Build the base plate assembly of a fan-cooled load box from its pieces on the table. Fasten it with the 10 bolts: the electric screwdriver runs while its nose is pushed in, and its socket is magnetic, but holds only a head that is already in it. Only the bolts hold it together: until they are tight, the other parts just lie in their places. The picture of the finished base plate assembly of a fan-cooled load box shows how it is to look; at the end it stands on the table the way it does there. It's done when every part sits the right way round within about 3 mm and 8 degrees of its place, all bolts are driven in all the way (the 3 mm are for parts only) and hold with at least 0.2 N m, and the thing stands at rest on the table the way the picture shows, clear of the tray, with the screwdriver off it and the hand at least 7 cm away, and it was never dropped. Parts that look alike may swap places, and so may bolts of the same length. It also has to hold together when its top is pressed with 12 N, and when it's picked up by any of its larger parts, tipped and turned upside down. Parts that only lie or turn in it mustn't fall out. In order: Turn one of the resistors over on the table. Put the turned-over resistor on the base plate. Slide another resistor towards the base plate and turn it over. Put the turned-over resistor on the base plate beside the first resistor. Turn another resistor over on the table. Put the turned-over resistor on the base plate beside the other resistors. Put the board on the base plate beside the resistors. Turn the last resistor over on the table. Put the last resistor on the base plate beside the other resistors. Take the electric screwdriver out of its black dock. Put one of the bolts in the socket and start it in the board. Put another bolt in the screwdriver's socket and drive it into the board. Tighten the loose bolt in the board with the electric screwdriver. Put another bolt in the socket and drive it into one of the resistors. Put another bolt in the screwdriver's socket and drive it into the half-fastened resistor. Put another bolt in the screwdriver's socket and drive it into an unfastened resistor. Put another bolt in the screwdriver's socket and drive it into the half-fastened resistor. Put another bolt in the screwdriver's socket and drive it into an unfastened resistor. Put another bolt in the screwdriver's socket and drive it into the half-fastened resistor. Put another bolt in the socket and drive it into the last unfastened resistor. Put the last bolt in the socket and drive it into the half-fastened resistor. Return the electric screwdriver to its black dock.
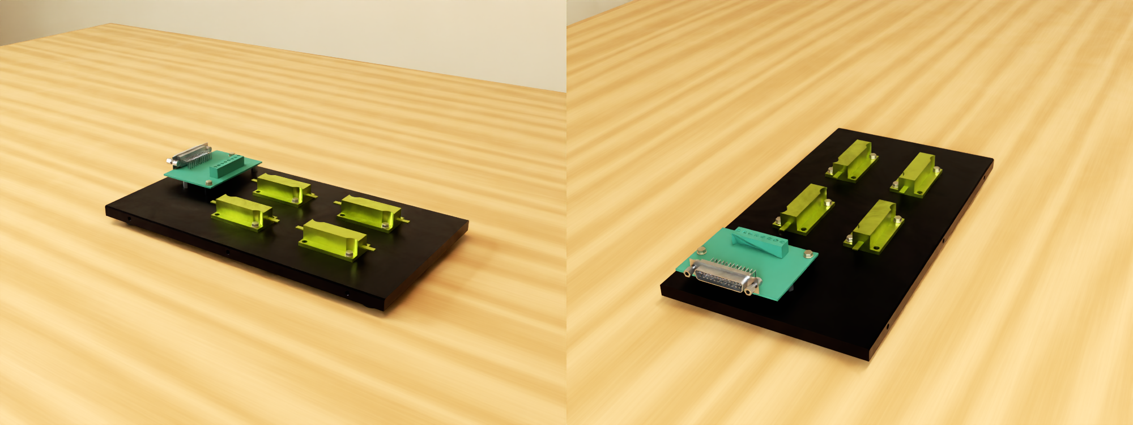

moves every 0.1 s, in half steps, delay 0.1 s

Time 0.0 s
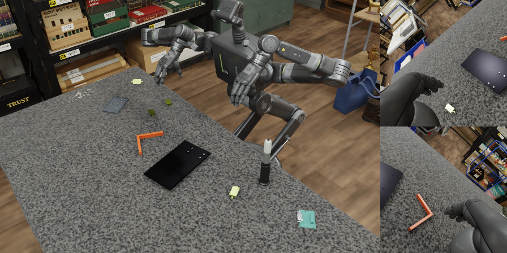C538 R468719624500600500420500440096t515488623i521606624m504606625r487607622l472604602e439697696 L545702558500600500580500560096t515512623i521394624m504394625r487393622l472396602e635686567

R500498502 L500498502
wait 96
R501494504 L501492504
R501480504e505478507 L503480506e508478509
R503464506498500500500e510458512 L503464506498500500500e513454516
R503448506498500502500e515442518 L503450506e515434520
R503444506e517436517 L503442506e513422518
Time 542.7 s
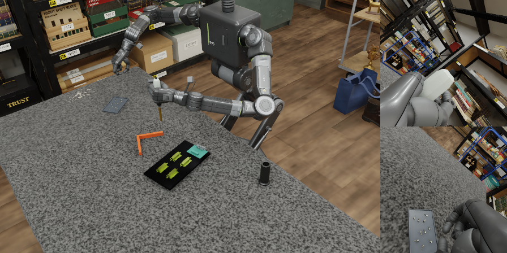C538 R397745688500600499421499439001t518535607i518559608m506544574r490540566l479539560e435698780 L447710604440489579578515561000t535436602i521462566m505463567r490466562l478468560e570737583

Re505538495 Li501490494m500491491
Re507542493 Ll499491487
Re509546490
Re510550486 Li500490493
Re511556482
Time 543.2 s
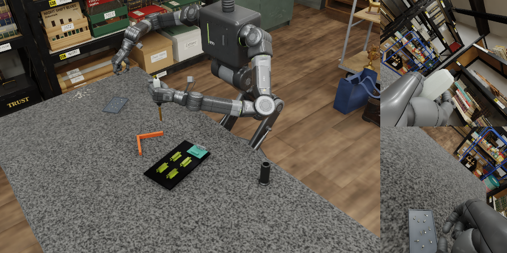C538 R397744688500600499421499439001t518535607i518559608m506544574r490540566l479539560e437708778 L447710604440489579578515561000t535436602i521461566m506463567r491466562l478468560e570737583

Re511550482
Lr499493491
hold
hold
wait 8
Li501491493
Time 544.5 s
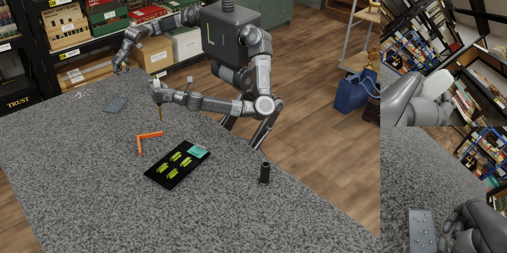C538 R397745687500600499420499439001t518535607i518559608m506544574r490540566l479539560e439717776 L447710604440489579578515561000t535436602i520462566m506463567r491466562l478468560e570737583

hold
hold
hold
hold
hold
Ll500491487
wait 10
Lr500492492
hold
hold
hold
Lr499493491l499491487
hold
hold
hold
hold
hold
Li501490494
hold
hold
hold
hold
hold
hold
Li501491493
hold
hold
hold
hold
Lr499493490
hold
hold
hold
hold
hold
hold
Ll500491486
hold
hold
Lr500493491
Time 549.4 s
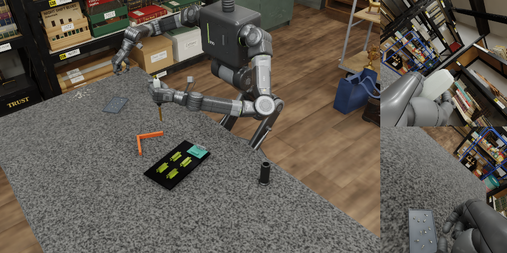C538 R397745687500600499420499439001t518535607i518559608m506544574r490540566l479539560e439717776 L447710604440489579578515561000t535436602i520462566m506463567r490466562l478468559e570737583

Ll499491487
hold
hold
hold
hold
Li500490493
hold
hold
hold
hold
Lr499492492
hold
hold
Lm499491491
Li501491493l500491488
Lr499493491
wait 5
Li501490493m500491491
hold
hold
hold
Li502491493
hold
Lm500491491r500493491
hold
hold
hold
Li500490493
hold
hold
Ll499491488
hold
hold
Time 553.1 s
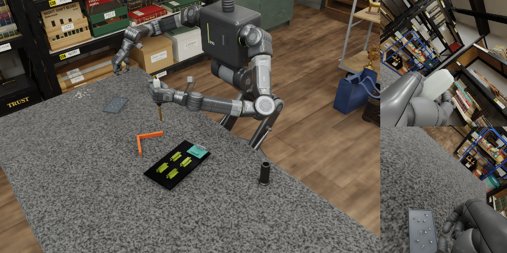C538 R397745687500600499420499439001t518535607i518559608m506544574r490540566l479539560e439717776 L447710604440489579578515561000t535436602i520461566m505462567r491466563l478468560e570737583

Lm500491491
hold
hold
hold
Lr499493491l499491487
hold
hold
hold
hold
hold
Ll500491487
hold
hold
hold
Lr499493490
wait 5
Li502491493
Lr500493491
hold
hold
hold
Li500490494
hold
hold
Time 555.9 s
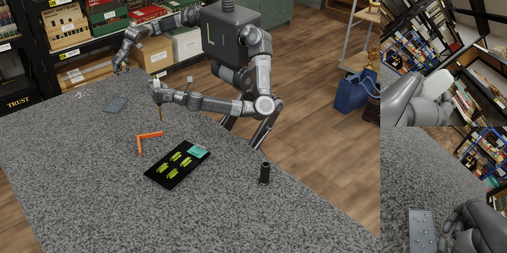C538 R397745687500600499420499439001t518535607i518559608m506544574r490540566l479539560e439717776 L447710604440489579578515561000t535436602i520461566m506462567r491466562l478468560e570737583

hold
hold
hold
Li501491493
Lr499493491
Ll499491487
hold
hold
hold
hold
hold
hold
hold
Lr499492492
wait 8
Lr500493491
hold
hold
hold
hold
hold
hold
Lr499493491
hold
hold
hold
Ll500491487
hold
hold
R502500502500504500500 L496498501502498500500
R500504502498510500500 L488498500506496499500
R499512504498518498500 L474500502512490498500
R495520505496528499500 L460502503520486499500
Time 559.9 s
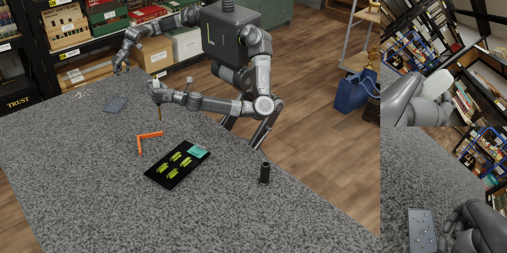C538 R397745688500600499419499442001t518535607i518559608m506544574r490540566l479539560e439718776 L445710604439488578577513562000t535436602i520461566m506462567r491466563l478468560e569737583

R495526507496536499500 L450506504526482498500
R495528507496538499500 L446510503530478497500
R495528507496540499500 L446514503530478497500
R495528507496540499500 L448518505530478497500
R495528505496540499500 L452518504528480495500m499491491
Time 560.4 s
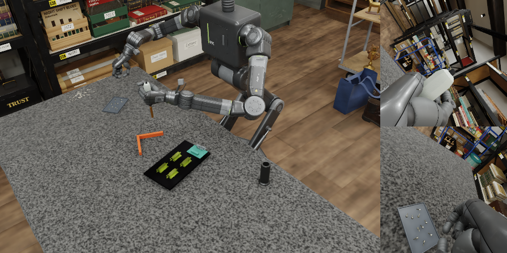C538 R395752689500600495405499468001t518535607i518559608m506544574r490540566l479539560e441723773 L432712604428472563567497574000t535436602i520461566m506462567r491466563l478468560e559738586

R494528503494540499500 L458516505526480496500
R497528505494540499500 L468510503520486497500l499491488
R499530506494540501500 L482504503512490498500
R499530506496540501500 L494498501
R499530504496540501500 L500498500502498498500
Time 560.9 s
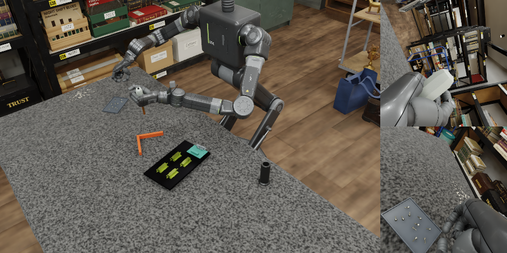C538 R393760690499599489400499503001t518535607i518559608m506544574r490540566l479539560e443731768 L422715604420463546556480581000t535436602i520461566m505462567r491466562l478468560e549741591

R497528505496540501500
R495530505494540503500
R497530507494540503500
R499530506496540503500 Lm500491491
R499528504496542503500
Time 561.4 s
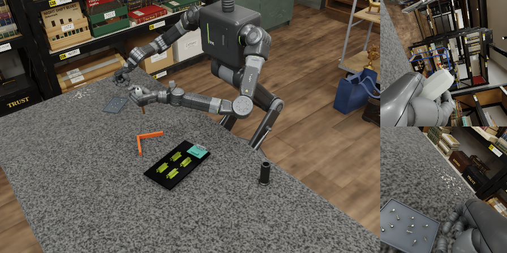C538 R391768691493599486407499538001t518535607i518559608m506544574r490540566l479539560e446738761 L421715604419463545555479581000t535436602i520461566m505462567r491466562l478468559e549740591

R496526503496542503500
R497526505496538503500e507518470
R497526507496534503500 Lr500493490
R501526504496522503500 Ll500491488
R502524500498510502500 Lm500491490
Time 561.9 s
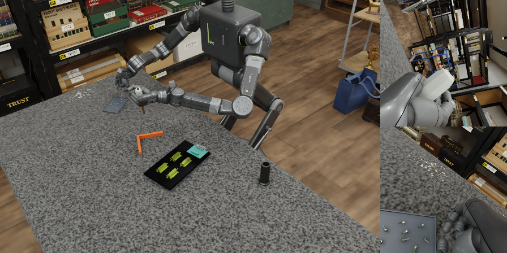C538 R390776693487598486426500567001t518535607i518559608m506544574r490540566l479539560e448744753 L422715604419463545555479581000t535436602i520461566m505462567r491466562l478468559e549740591

R502516500
Lr499493491
R502498500500500500500 L502496500500500500500
hold
Lm500491491
hold
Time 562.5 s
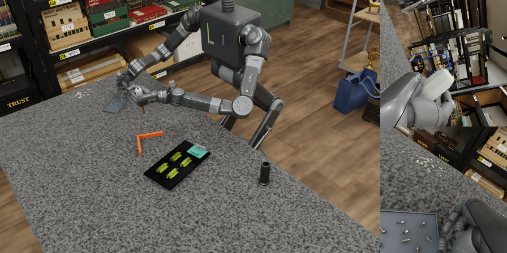C538 R390779693485598486429500570001t518535607i518559608m506544574r490540566l479539560e450746752 L422715604419463545555479581000t535436602i520461566m506463567r491466562l478468559e549740591

hold
hold
hold
hold
Lr499492492
hold
hold
hold
hold
hold
hold
hold
hold
Lm500491492
hold
Ll499491488
hold
hold
Lm500491491r500493491
hold
hold
hold
hold
hold
Lr499493491
hold
Ll500491488
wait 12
Li501491492l499491488
hold
hold
Lm499491491
hold
hold
hold
hold
hold
hold
hold
Li500491493
Lm500491490
hold
Li501491493l500491488
hold
hold
R502502500 Lm500491491
R497512496500498500500
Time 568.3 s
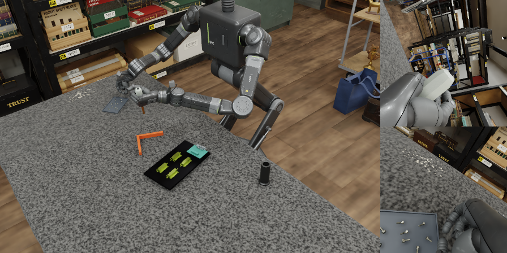C538 R390779693485598486429500570001t518535607i518559608m506544574r490540566l479539560e450746752 L422715604419463545555479581000t535436602i520461566m505463567r491466562l478468559e549740591

R492526491500494500500
R490534488500492500500
R490536489500494500500
R497526494
R502516500
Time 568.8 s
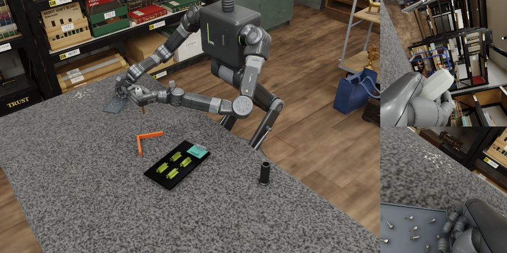C538 R387787690487598485426500567001t518535607i518559608m506544574r490540566l479539560e451747751 L421715604419463545555479581000t535436602i520461566m505463567r491466562l478468559e549740591

R504512499
R504512499
R504514499
R504516499t500505500i500496501
hold
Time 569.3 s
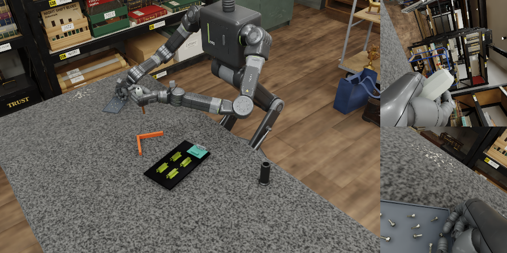C538 R387789690485598485426499567000t517536606i519558607m506544574r490540566l479539560e451747750 L422715604419463545555479581000t535436602i520461566m505463567r491466562l478468559e549740591

R503514504i500496501
Ri501496501
R504512501t499501501i500496501 Li502491493
R504508501t500498501i500500501
R506504501t500503498i501496498m500500498r500500499l500500498 L500498500
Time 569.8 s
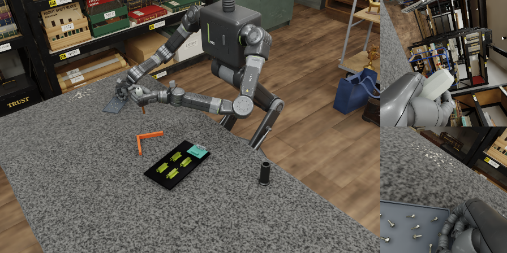C538 R387789690485598485426499567000t518540606i519553607m506544574r490540566l479539560e451747750 L422715604419463545555479581000t535436602i520461566m505463567r491466562l478468559e548740591

R506500501t501508494i502492494m500500497r500500497
R506492499t501511493i502489493m500500497l501500497e495494505 Lm500491492
R504484497m500500497r500500497
R500476500t501512493m500500497r500500497l501501497 Li500491493
R500472502i502489493m500500497
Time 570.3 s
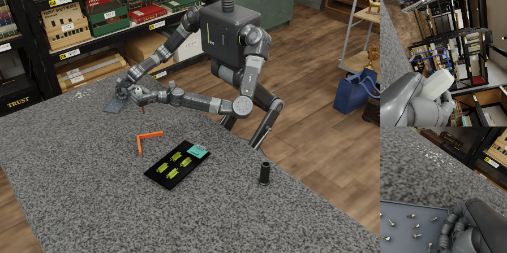C538 R387787690486598485426500567000t518540605i520553607m506544570r490540562l479539557e450747750 L422715604419463545555479581000t535436602i521461566m506462567r491466562l478468559e549740591

R498470502m500500497r500500497l500500498
R500468500m500500497r500500497l500500498
R500472500m500500497l500500498
R502482500m500500497r499501498l500500498 Ll499491488
Rm500500497r499501498l500501498 Lm500491491
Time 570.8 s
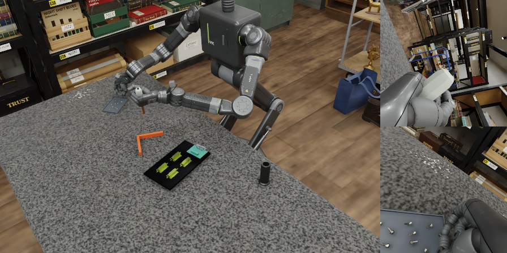C538 R387781690486598485426500567000t517540605i519553607m507544566r491540558l479540553e449745751 L422715604419463545555479581000t535436602i520461566m506462567r491466562l478468559e549740591

Rm500501498
Rr500501499l500501499 Lr499492492
Rm500501499r500502499l500501499
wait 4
R502496500
R502486500
R504476497498498500500t503512493
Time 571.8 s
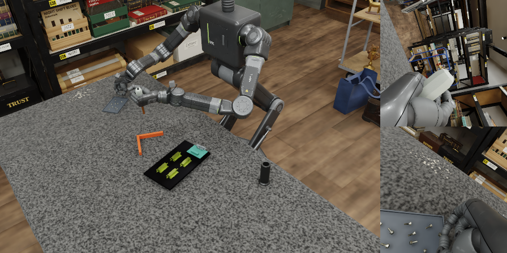C538 R387781690486598485426500567000t517540605i519553607m507545562r490543556l478542551e449745751 L422715604419463545555479581000t535436602i520461566m506462567r490466563l478468559e549740591

R509476490492488499500 Lr500493491l500491488
R513484482486480498500
R514490473481472497500 Li501491493
R513492469477470496500
R515494467477468494500
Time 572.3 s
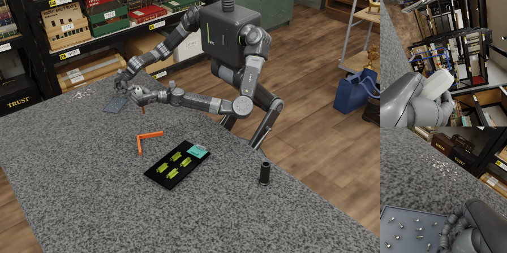C538 R389777686490596475418506557000t518540605i519553607m507545562r490543556l478542551e449744754 L422715604419463545555479581000t535436602i520461566m506462567r491466562l478468559e549740591

R516494465477468494500 Lr499493491
R518494464477468494500e502492526
R518494464476466492500
R517494467478466491500
R514494465478466490500
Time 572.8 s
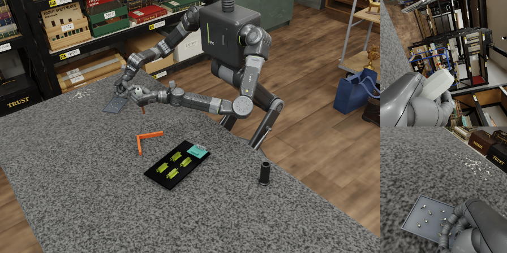C538 R393776677506590456407520529000t518540605i519553607m507545562r490543556l478542551e450743760 L422715604419463545555479581000t535436602i520461566m506462567r491466562l478468559e549740591

R512494465480468489500
R510494464480468487500
R512494463480468487500 L498500500502498500500
R514496463479468485500 L490502502508496499500
R514496461481468485500 L479510506516490497500
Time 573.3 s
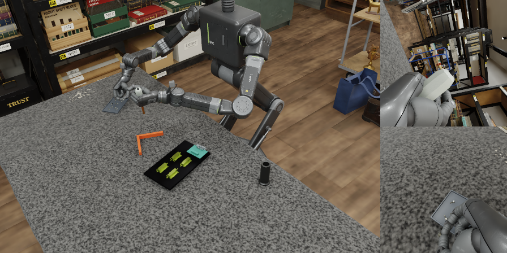C538 R397775667529579446406533497000t518540605i519553607m507545562r490543556l478542551e449742760 L421715604419463545555479581000t535436602i520461566m506462567r491466562l478468559e548740591

R515496459483468485500 L469516507522484498500m499491491e463524545
R515498459485468482500 L463524508526480498500
R514498463485468482500 L461530509530478497500
R512496463487468482500 L461534511532478497500
R512496463487468482500 L464542516534478496500
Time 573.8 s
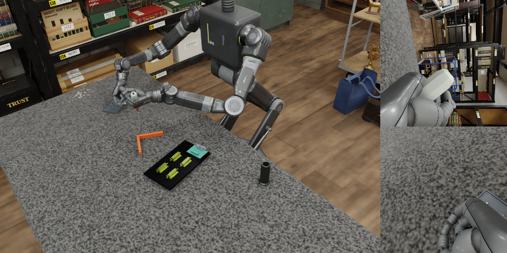C538 R401774657556564447417544466000t518541605i519553607m507545562r490543556l478542551e445742752 L413720605414457526543462582000t535436602i520461566m505462567r491466562l478468559e539746602

R512496462487470482500 L465542520532478497500
R510498466489472484500 L466542526530480495500l499491488e450502567
R510496476492480487500 L473536531520486497500m500491491e460492541
R510494484495486493500 L483528533510492498500e472486515
R507496493 L494518523
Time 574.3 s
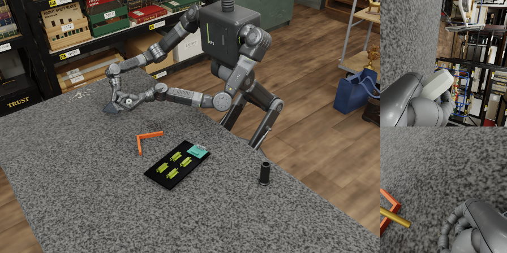C538 R404773649576549458436550442000t518541605i519553607m507545562r490543556l478542551e441740737 L403731609411455500529442576000t535436602i520461566m505462567r491466562l478468559e528748619

L497508517e489490496
hold
hold
hold
hold
hold
